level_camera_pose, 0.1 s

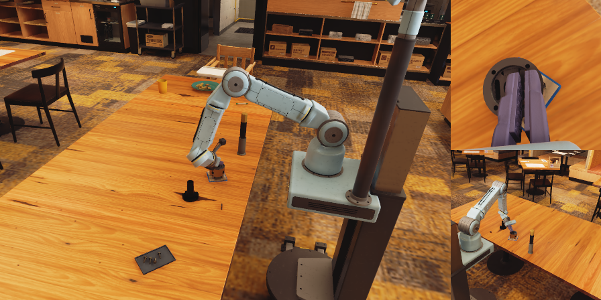R 10 793 1281, 46 57 68, 83 0 -56, 4. Base. Camera 881, 2 49 87, 100 -4 0
R503698570546557568583500444004 B500500500

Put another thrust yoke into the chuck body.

R503699570545557568584500445000
